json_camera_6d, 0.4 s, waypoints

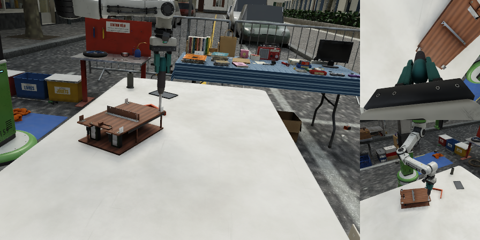R -71 -200 1176, -6 94 33, -94 6 -34, 32. Base. Camera 1266, 7 -93 -36
{"arm": {"position": [-0.071, -0.200, 1.176], "rotation": [0.337, 0.328, -0.883, -0.940, 0.062, -0.336], "gripper": 0.032}, "base": [0.000, 0.000, 0.000]}

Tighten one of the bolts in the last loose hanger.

{"arm": {"position": [-0.072, -0.196, 1.178], "rotation": [0.337, 0.326, -0.883, -0.940, 0.066, -0.334], "gripper": 0.000}, "base": [0.000, 0.000, 0.000]}
